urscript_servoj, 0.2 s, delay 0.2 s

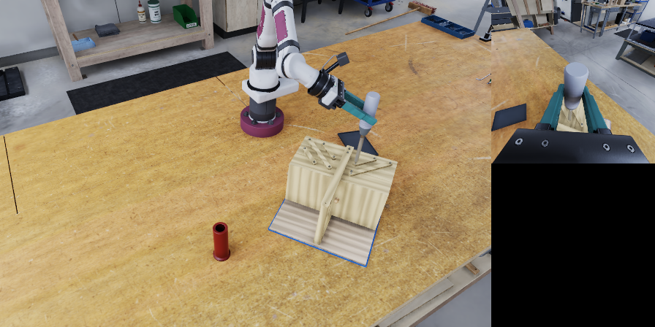R joints 24 18 102 51 74 49, 485 8 334, 57 67 -48, 75 -66 -1, 33. Camera 1007 -669 880, -64 38 -67, 50 86 1
servoj([0.4169, 0.3161, 1.7860, 0.8864, 1.2836, 0.8537])
rq_move(150)

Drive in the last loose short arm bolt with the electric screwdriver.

servoj([0.4171, 0.3206, 1.7918, 0.8931, 1.2803, 0.8433])
rq_move(255)
